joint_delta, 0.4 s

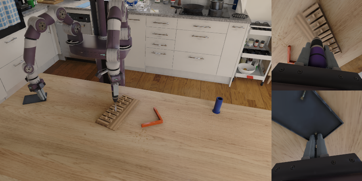R joints 19 39 50 66 25 29 -122, 452 -272 19, 3 21 -98, -99 16 0, 8. L joints 10 28 25 83 0 44 113, 491 263 186, 0 0 -100, -84 -54 0, 35. Torso joints 712. Base. Camera 1396 602 876, -79 -19 -58, -23 97 0

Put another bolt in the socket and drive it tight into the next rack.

R500499501500500500499501 L500496499502498503502491 B500500500
